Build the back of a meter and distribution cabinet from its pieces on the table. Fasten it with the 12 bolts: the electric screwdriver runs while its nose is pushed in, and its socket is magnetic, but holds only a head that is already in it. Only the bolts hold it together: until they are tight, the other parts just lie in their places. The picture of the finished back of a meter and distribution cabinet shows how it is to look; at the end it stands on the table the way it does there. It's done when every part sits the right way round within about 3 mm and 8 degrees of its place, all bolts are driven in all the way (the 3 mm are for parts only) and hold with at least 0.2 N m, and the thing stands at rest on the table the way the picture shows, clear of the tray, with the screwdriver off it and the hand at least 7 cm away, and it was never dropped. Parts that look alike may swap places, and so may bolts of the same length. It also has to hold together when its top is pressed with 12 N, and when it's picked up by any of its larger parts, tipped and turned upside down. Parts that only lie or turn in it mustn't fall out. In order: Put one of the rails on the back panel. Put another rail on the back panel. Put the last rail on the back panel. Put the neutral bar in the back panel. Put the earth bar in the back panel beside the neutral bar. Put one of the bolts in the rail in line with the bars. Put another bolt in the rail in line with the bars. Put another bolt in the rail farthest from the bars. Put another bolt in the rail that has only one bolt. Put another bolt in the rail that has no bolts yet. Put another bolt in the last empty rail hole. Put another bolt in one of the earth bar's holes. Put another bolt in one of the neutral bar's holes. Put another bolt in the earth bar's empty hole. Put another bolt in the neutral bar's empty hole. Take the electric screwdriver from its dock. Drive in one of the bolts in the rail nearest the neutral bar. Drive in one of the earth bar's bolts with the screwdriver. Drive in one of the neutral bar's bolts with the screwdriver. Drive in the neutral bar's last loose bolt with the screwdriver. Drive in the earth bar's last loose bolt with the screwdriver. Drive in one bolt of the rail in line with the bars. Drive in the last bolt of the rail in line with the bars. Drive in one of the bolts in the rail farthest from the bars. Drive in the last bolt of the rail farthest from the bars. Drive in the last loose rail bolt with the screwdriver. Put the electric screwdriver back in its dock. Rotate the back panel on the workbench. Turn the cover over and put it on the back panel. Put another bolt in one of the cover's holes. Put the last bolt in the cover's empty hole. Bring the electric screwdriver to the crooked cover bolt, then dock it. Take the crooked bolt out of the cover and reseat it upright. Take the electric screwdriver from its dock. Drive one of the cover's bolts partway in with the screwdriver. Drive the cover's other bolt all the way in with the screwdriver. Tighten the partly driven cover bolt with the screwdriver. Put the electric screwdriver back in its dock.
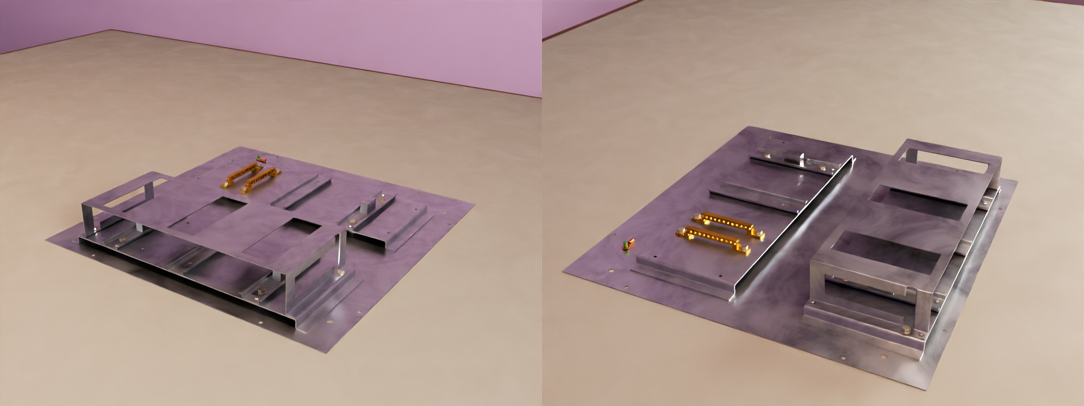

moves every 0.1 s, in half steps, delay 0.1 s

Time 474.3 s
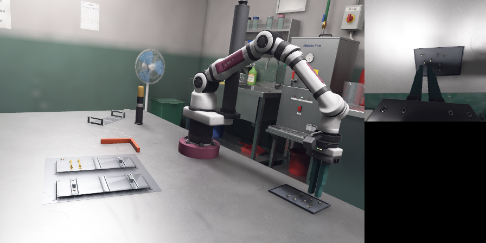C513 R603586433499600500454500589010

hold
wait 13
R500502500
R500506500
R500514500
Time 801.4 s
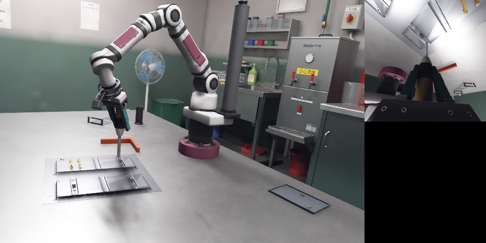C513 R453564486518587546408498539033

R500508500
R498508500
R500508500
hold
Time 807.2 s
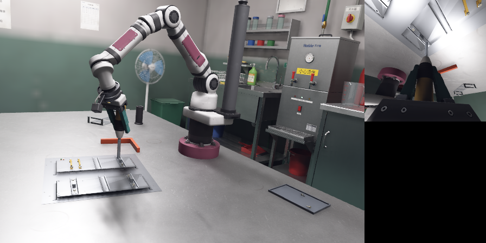C513 R452566486518587547408498539033

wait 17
R500504502
R500498502
R500490500
R500482500
R500476500
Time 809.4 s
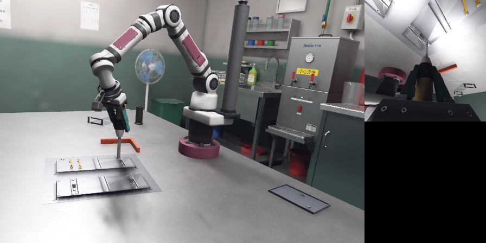C513 R452565486518587546408498539033

R498474500
R500480500
R500486498
hold
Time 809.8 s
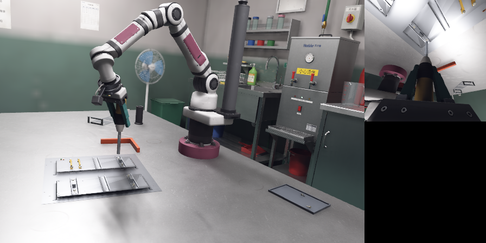C513 R452560486518587546408498539033

hold
hold
hold
R500498500
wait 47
R500496500
R500494500500498500500
R496492498500496500500
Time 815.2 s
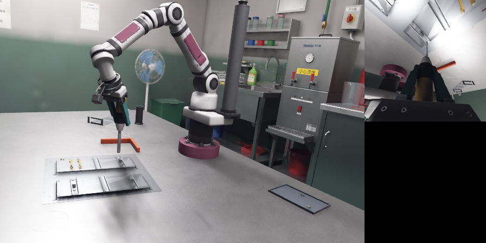C513 R452559486518587546408498539033

R492490493500492502500
R485490489500486502500
R479490482500478504500
R476490478500472504500
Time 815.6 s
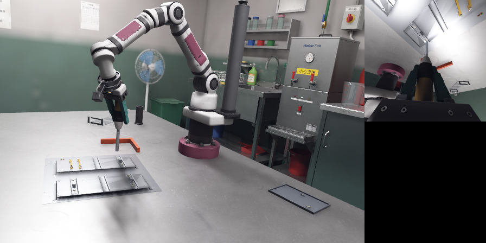C513 R450558485514587547406497533033

R472492476498470504500
R470494474498468504500
R468494474500468506500
R470496474500468506500
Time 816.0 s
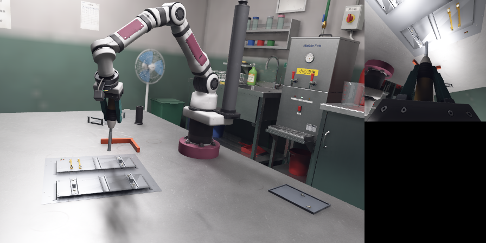C513 R445556480503588548401495514033

R470496474498468506500
R470496474498468506500
R472498472498468506500
R472500472500468504500
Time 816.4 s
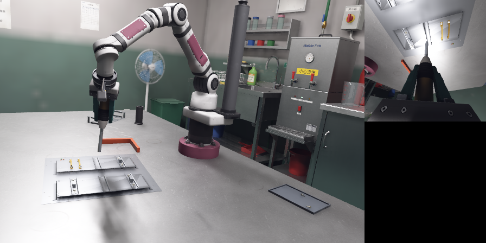C513 R437556474486588546401491487033

R470500472500468504500
R470500472498468506500
R470500472498468506500
R472502472498468506500
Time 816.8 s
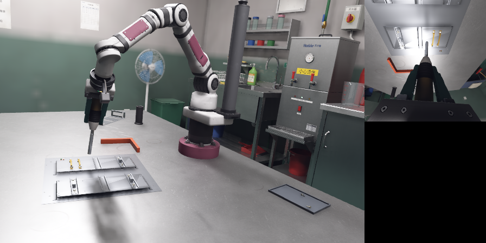C513 R430556467472587540408487464033

R472504472498468506500
R474506474500470504500
R478508476500474504500
R483510483498480504500
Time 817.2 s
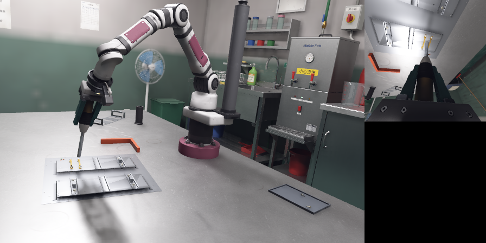C513 R424557462462586532418484445033

R491510489498488502500
R496506494500494500500
R498504498500498500500
R500502500
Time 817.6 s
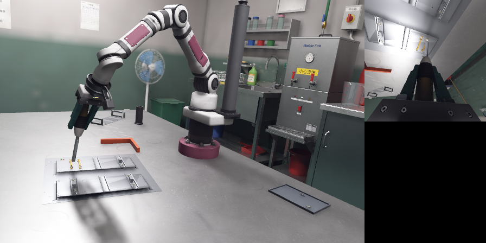C513 R421560458456586527426483435033

hold
hold
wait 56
R500500500500502500500
R500504500500504500500
